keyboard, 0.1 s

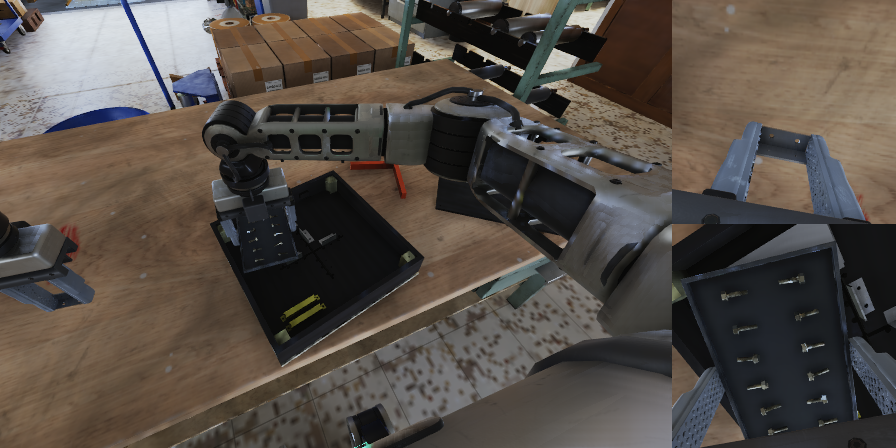R -135 414 332, 0 100 0, 95 0 32, 96. L -378 369 176, 0 100 0, -97 0 -26, 35. Base. Head -20 50. Camera 1270, 0 77 64, 100 0 0

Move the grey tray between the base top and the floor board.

R> a2 s1 x12 L> a1 s1 x16
